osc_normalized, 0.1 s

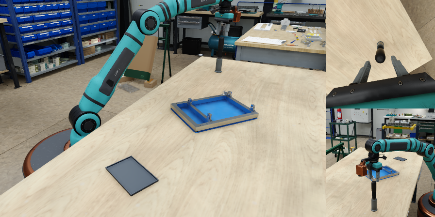R 641 696 248, -1 -1 -100, -82 57 0, 58. Base. Camera 826 -944 518, -30 85 -44, 94 33 0

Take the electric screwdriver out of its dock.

[0.000, -0.001, -0.054, 0.000, 0.000, 0.000, -0.06, 0.000, 0.000, 0.000]
